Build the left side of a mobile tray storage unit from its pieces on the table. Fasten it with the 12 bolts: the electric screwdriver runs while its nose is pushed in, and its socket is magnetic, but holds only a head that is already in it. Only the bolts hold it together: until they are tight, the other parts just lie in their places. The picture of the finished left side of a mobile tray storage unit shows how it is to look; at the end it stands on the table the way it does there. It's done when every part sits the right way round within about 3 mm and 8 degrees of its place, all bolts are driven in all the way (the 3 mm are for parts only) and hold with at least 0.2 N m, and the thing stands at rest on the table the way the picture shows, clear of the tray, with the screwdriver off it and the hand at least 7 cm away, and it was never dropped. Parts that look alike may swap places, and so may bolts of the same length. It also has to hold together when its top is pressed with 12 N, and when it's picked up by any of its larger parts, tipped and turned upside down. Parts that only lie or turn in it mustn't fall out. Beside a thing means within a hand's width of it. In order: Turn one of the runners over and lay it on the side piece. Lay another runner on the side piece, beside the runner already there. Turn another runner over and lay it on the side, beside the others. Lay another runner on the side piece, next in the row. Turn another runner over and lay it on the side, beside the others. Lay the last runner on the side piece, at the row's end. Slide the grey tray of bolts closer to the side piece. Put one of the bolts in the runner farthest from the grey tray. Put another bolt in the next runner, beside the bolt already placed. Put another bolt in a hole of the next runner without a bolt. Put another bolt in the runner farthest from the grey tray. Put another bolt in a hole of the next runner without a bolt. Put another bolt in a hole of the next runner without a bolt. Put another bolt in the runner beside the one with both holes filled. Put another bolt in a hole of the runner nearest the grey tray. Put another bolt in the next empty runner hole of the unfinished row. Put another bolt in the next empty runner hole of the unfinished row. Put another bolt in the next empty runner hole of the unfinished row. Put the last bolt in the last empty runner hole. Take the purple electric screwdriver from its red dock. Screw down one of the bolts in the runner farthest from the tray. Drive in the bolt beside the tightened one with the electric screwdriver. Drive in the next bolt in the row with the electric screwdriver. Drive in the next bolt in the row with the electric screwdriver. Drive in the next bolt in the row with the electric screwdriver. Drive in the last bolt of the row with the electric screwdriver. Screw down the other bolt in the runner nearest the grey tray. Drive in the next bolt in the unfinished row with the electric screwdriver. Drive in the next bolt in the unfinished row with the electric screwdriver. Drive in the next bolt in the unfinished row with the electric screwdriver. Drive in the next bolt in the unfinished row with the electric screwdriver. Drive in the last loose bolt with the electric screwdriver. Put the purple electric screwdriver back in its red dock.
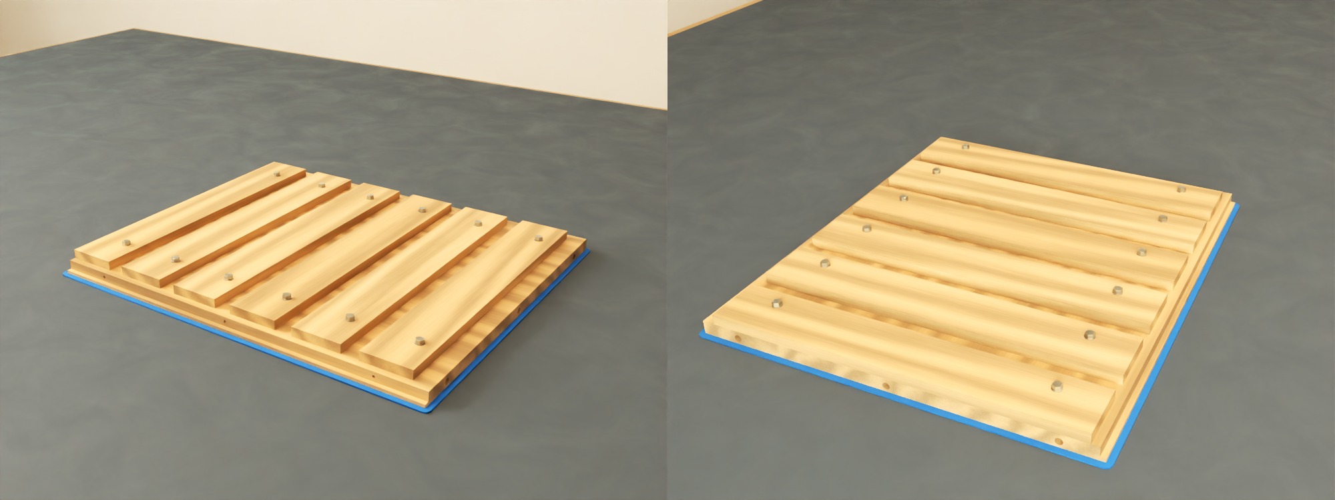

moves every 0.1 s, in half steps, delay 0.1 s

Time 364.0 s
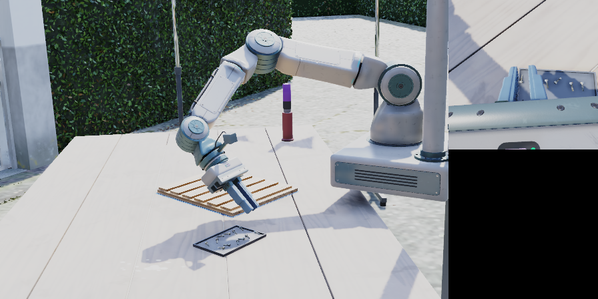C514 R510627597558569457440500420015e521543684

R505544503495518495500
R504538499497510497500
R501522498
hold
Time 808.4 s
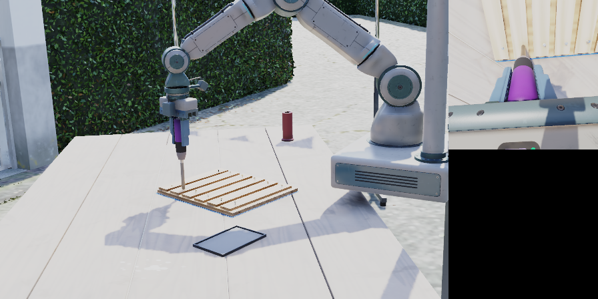C514 R462605677500600500570500429031e541508688

hold
hold
R500510500
hold
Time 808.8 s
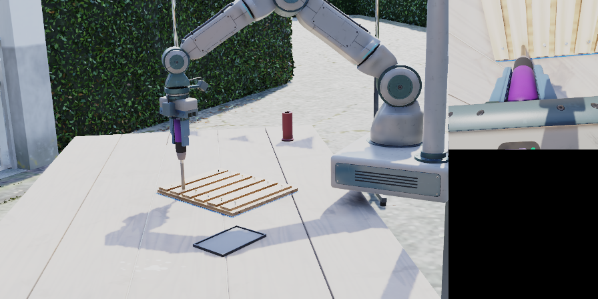C514 R462605677500600500570500429031e541508688

hold
hold
hold
R500510500
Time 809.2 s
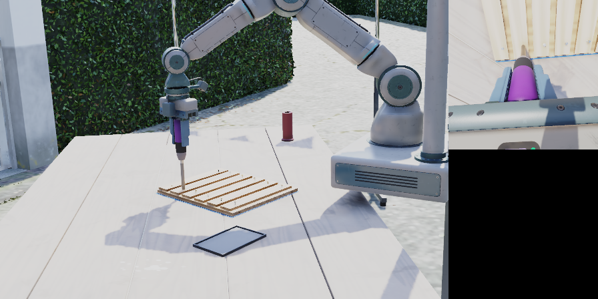C514 R462605677500600500570500429031e541508688

hold
hold
hold
hold
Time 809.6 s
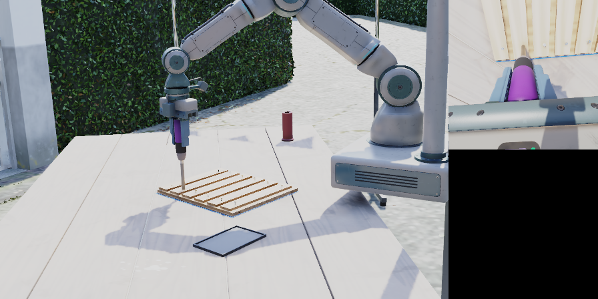C514 R462605677500600500570500429031e541508688

R500510502
hold
hold
hold
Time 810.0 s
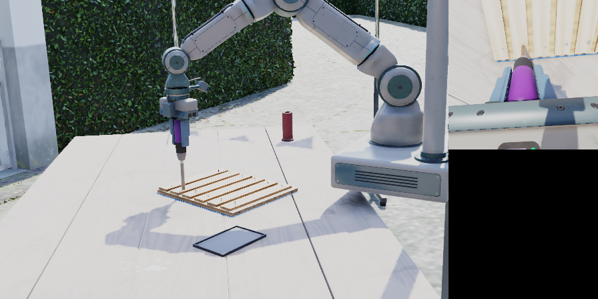C514 R462605677500600500570500429031e541508688

hold
hold
hold
R500510500
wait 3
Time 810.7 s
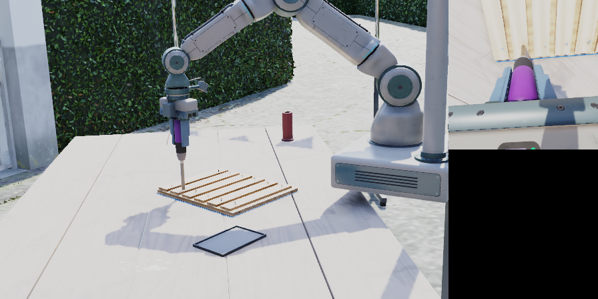C514 R462605677500600500570500429031e541508688

hold
hold
hold
hold
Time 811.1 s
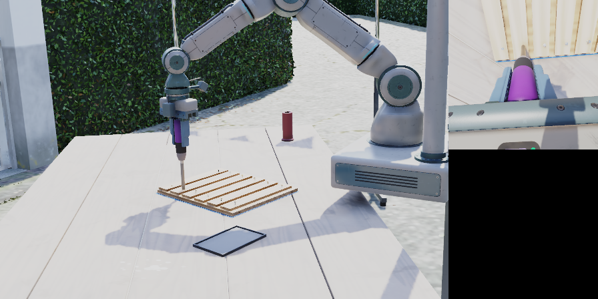C514 R462605677500600500570500429031e541508688

hold
hold
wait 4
R500506500
R500494500
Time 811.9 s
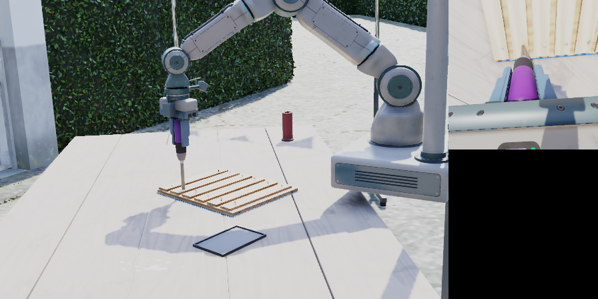C514 R462605677500600500570500429031e541508688

R502480500
R507470494
R518464483
R535478467
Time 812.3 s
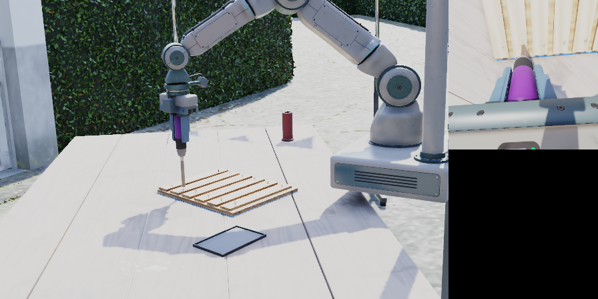C514 R463601676500600500570500428031e542506688

R545494456
R540506461
R527510475
R512510489
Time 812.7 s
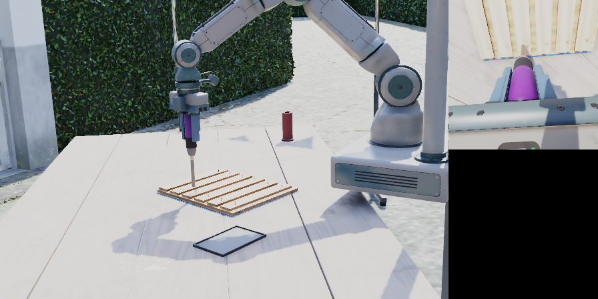C514 R470600669500600500570500429031e547500685

R505508497
R502506500
R500506502
R499506502
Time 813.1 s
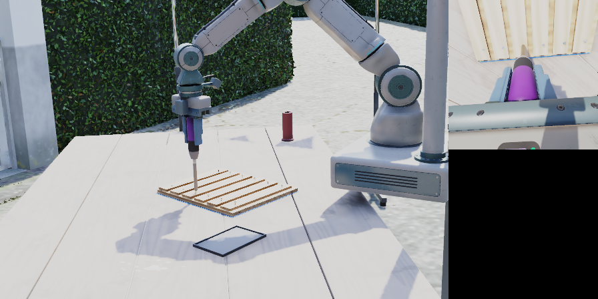C514 R471602668500600500570500428031e547500684

R500508502
R500510500
R500510500
hold
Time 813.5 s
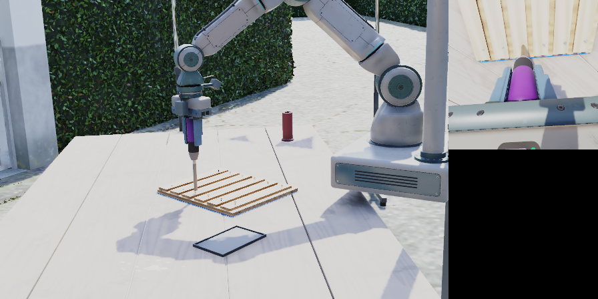C514 R471603668500600500570500428031e547501684

hold
hold
hold
hold
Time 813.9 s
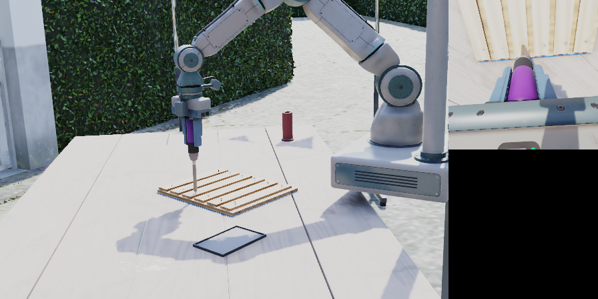C514 R471603668500600500570500428031e547501684

hold
hold
hold
R502506501
hold
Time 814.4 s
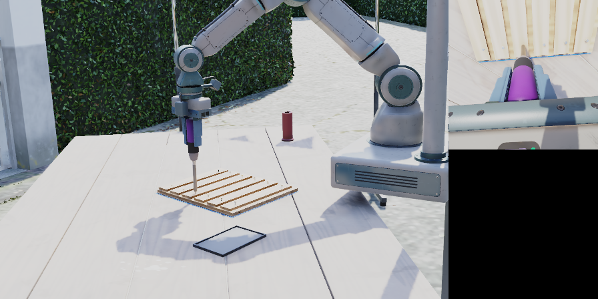C514 R471603668500600500570500428031e547501684

R503508503
hold
R500508502
R500508502
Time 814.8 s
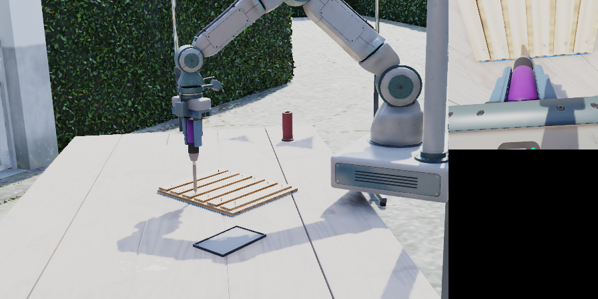C514 R471604668499600500570500429031e547501685

hold
R502508501
R502508501
hold
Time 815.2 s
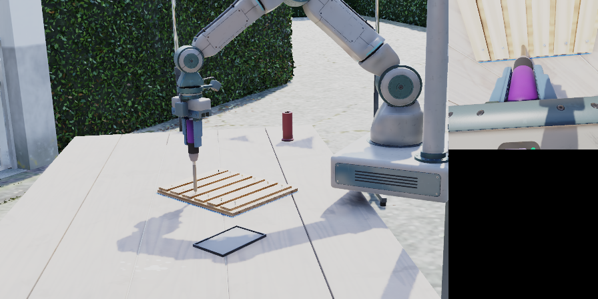C514 R471604668499600500570500429031e546501685

hold
R500510502
hold
hold
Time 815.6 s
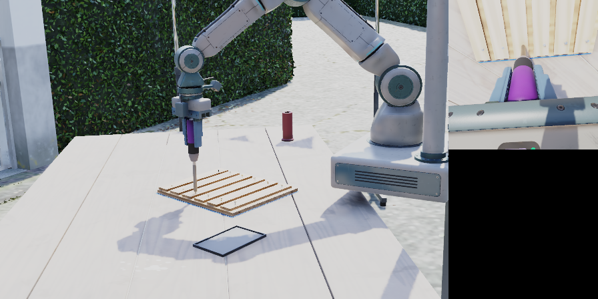C514 R471604668499600500570500429031e546501685

hold
hold
hold
R502508501
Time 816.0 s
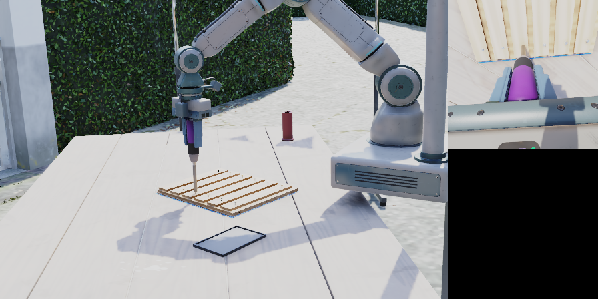C514 R471604668500600500570500429031e546501685

hold
hold
R500510502
hold
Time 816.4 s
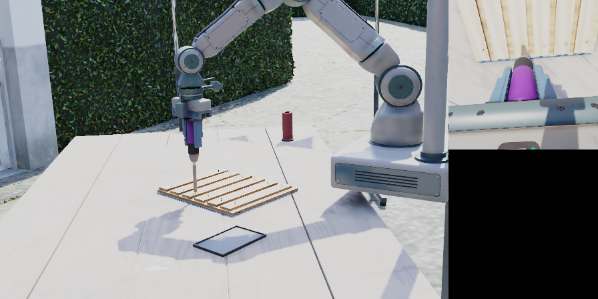C514 R471604668499600500570500429031e546501685

R500508502
hold
R502508501
hold
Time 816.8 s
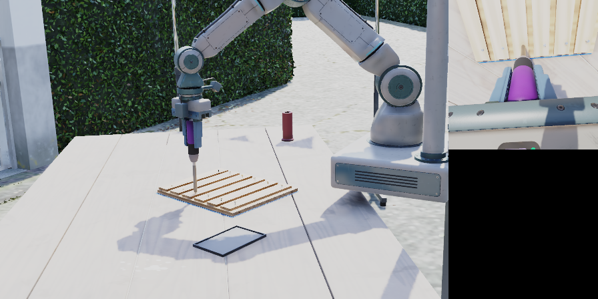C514 R471604668500600500570500429031e546501685

hold
hold
R500510502
hold
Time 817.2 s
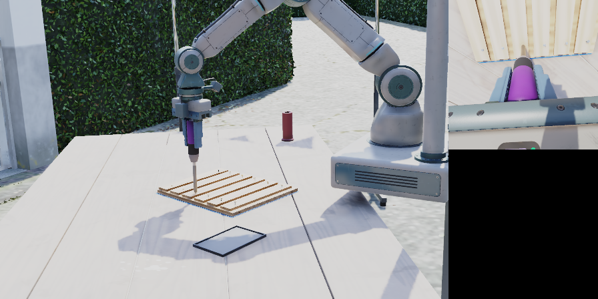C514 R471604668499600500570500429031e546501685

hold
hold
hold
hold
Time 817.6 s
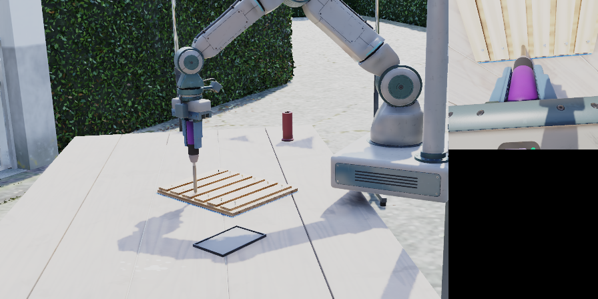C514 R471605668499600500570500429031e546501685

hold
hold
hold
R502510501
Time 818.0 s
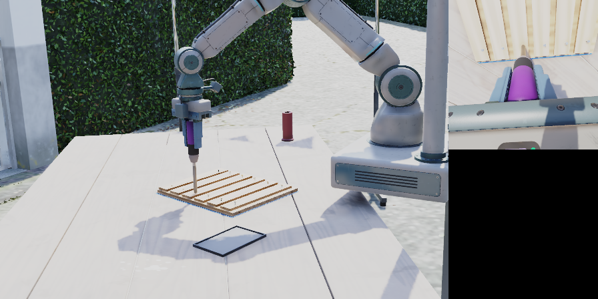C514 R471605668500600500570500429031e546501685

hold
hold
hold
hold
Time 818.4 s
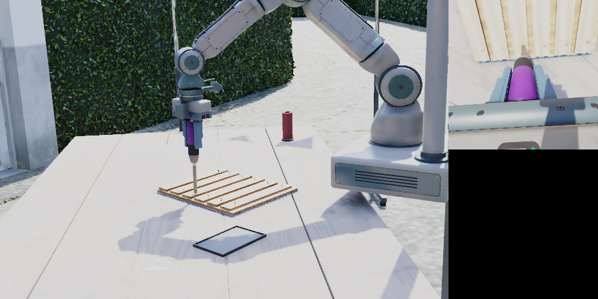C514 R471605668499600500570500429031e546501685

hold
hold
hold
hold
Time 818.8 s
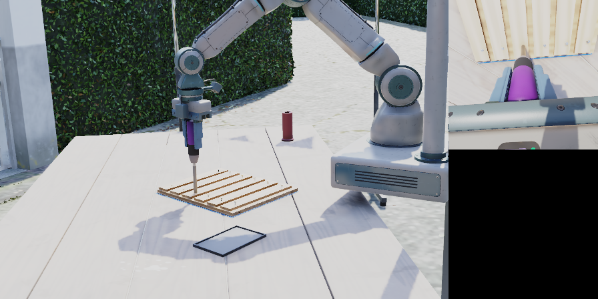C514 R471605668499600500570500429031e546501685

R500510502
hold
hold
hold
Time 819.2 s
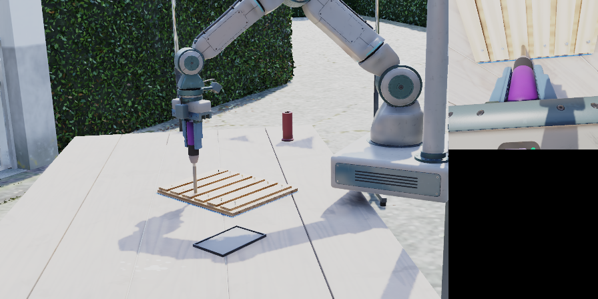C514 R471605668499600500570500429031e546501685

hold
hold
hold
hold
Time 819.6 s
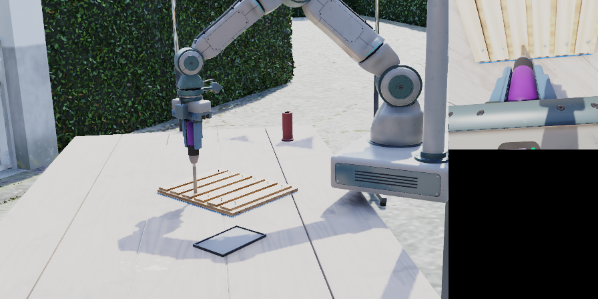C514 R471605668499600500570500429031e546501685

R502510501
hold
hold
hold
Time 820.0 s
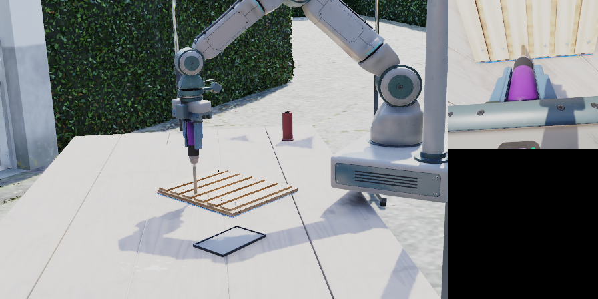C514 R471605668499600500570500429031e546501685

hold
hold
hold
hold
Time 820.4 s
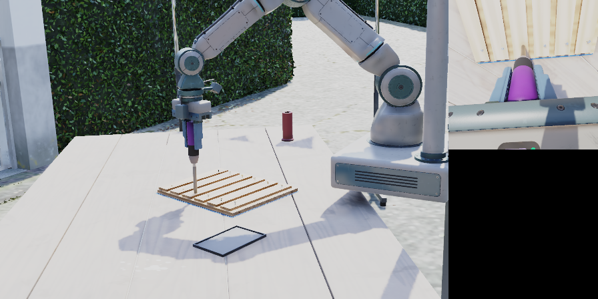C514 R471605668499600500570500429031e546501684

hold
hold
hold
hold
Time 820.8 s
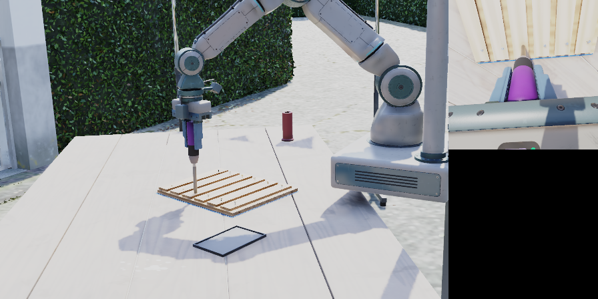C514 R471605668499600500570500429031e546501684

hold
hold
hold
hold
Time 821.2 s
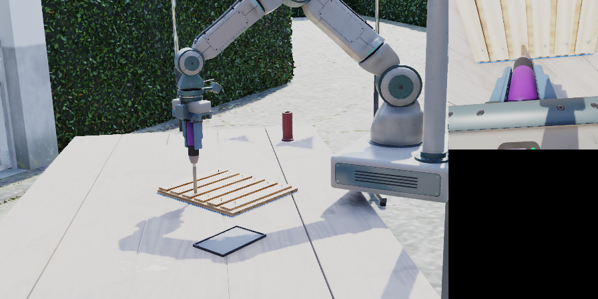C514 R471605668499600500570500429031e546501684

hold
hold
hold
hold
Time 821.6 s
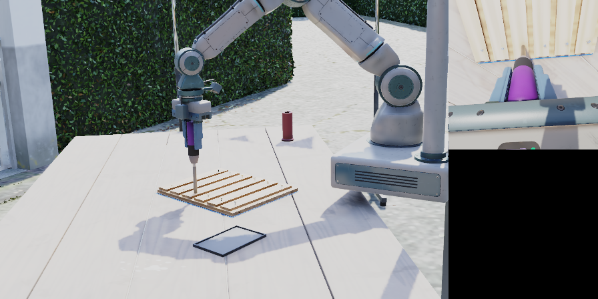C514 R471605668499600500570500429031e546501684

hold
hold
hold
hold
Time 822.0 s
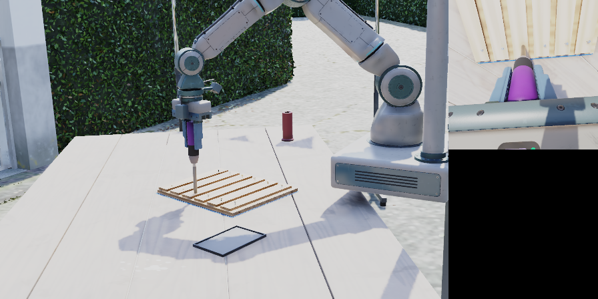C514 R471605668499600500570500429031e546501684

hold
hold
hold
hold
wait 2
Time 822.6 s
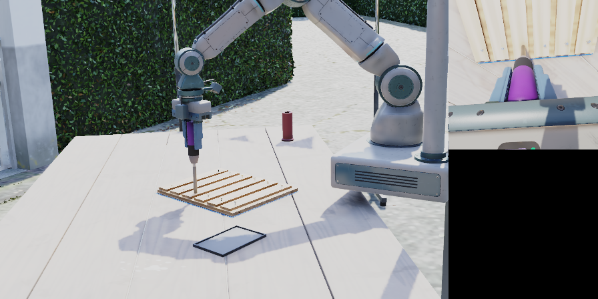C514 R471605668499600500570500429031e546501684

hold
hold
hold
hold
hold
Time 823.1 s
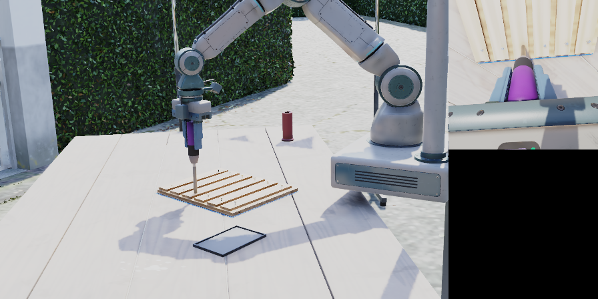C514 R471605668499600500570500429031e546501684

hold
hold
hold
hold
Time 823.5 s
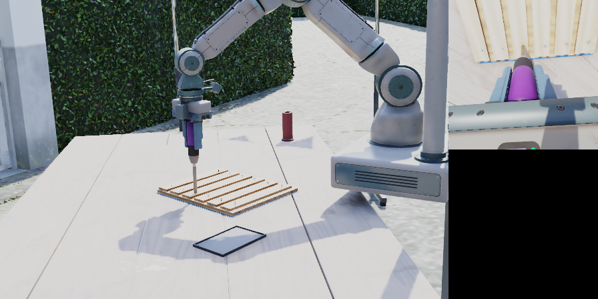C514 R471605668499600500570500429031e546501684

hold
hold
hold
hold
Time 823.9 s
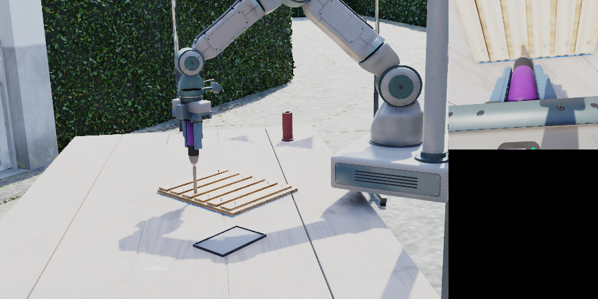C514 R471605668499600500570500429031e546501684

hold
hold
hold
hold
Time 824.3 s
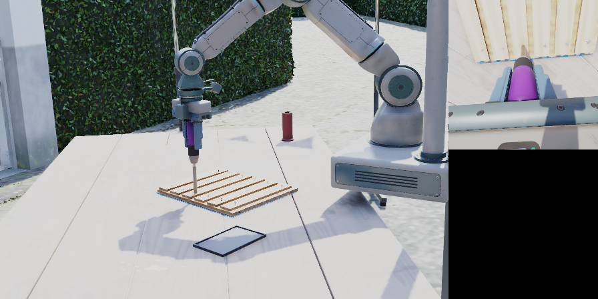C514 R471605668499600500570500429031e546501684

hold
hold
hold
hold
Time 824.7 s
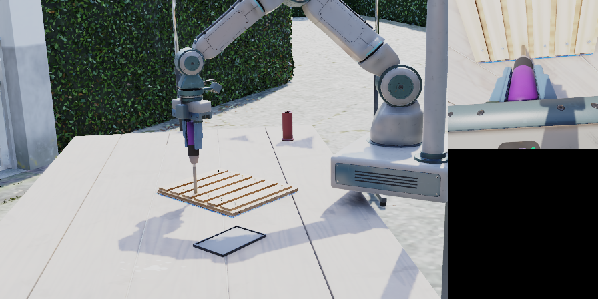C514 R471605668499600500570500429031e546501684

hold
hold
hold
hold
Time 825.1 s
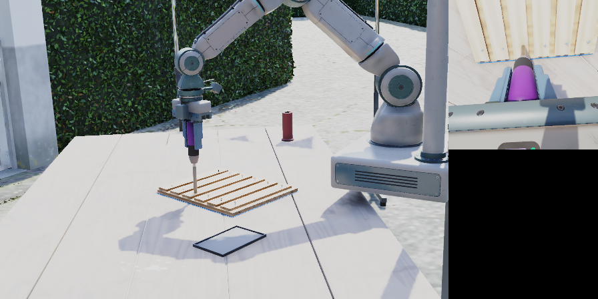C514 R471605668499600500570500429031e546501684

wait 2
R501502504
R501490504
R504478501
R509470496
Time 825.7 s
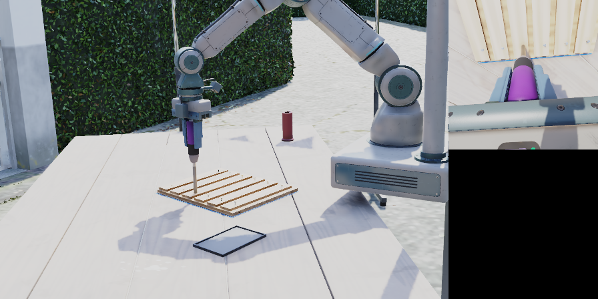C514 R471604668500600499570500429031e547501685

R522466482
R536482460
R542496453
R536504460
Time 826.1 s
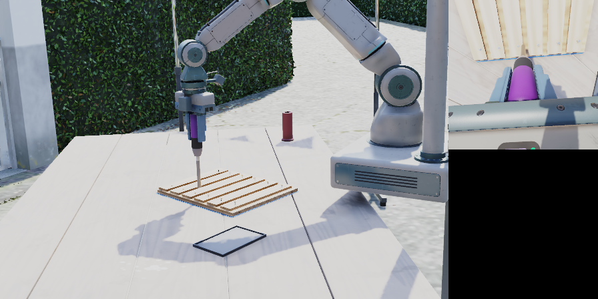C514 R475600665500600500570500428031e550497683

R521506476
R508510492
R504508499
R502506501
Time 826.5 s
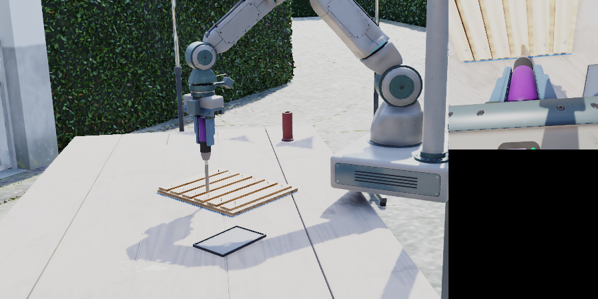C514 R480601659500600500570500429031e552496680

R500506502
R498506500
R500506500
R500508500
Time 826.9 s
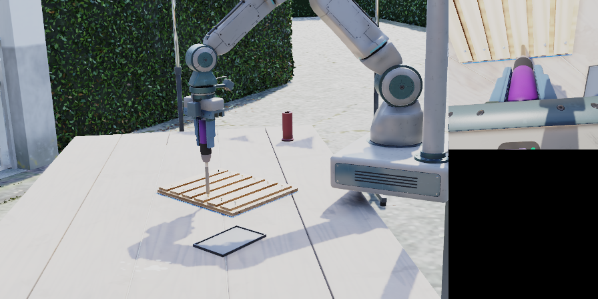C514 R480602659500600500570500428031e552496681

hold
R500506500
hold
hold
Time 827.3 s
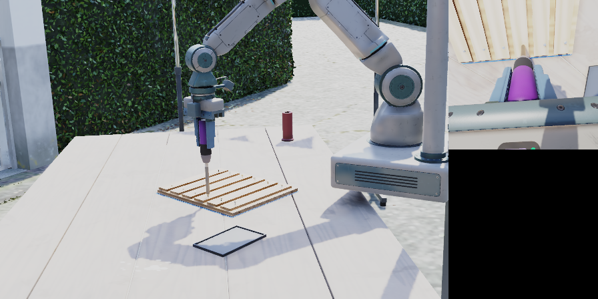C514 R480603659500600500570500428031e551496681

hold
hold
hold
hold
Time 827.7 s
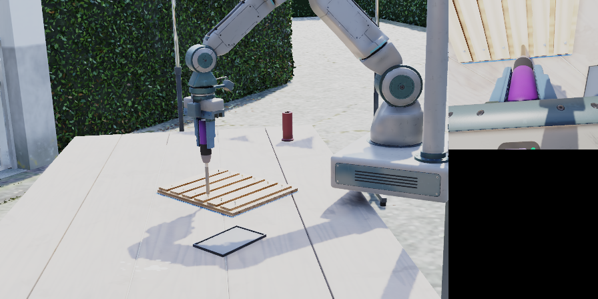C514 R480603659500600500570500428031e551496681

hold
R502506500
R502508500
hold
R502508500
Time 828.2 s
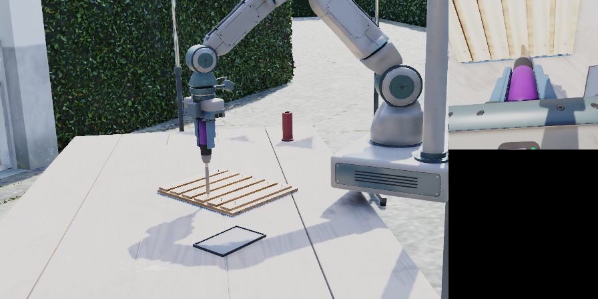C514 R480603659500600500570500428031e551496680

R500508500
hold
R499508502
hold
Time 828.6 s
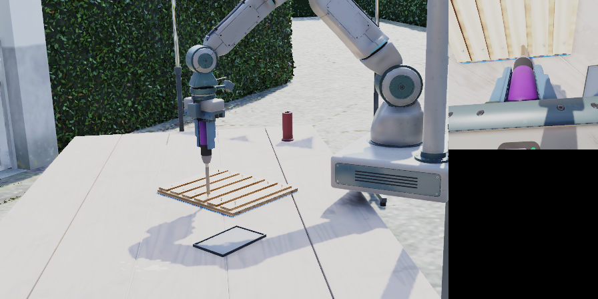C514 R480603659500600500570500428031e551496680

R500510500
hold
hold
hold
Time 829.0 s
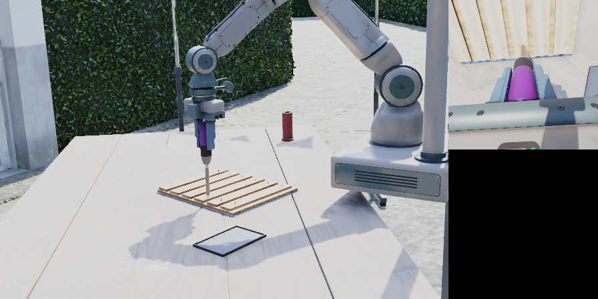C514 R480604659500600500570500429031e551496680

R502508501
hold
hold
R500508502
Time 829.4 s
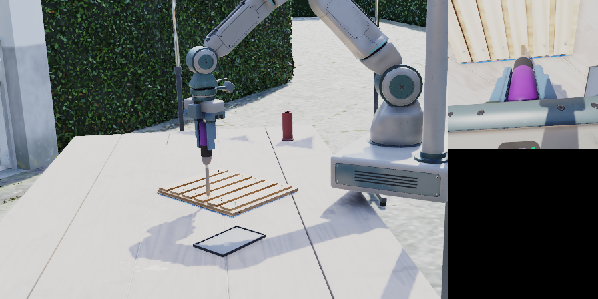C514 R480604659499600500570500429031e551496680

hold
hold
hold
R502510500
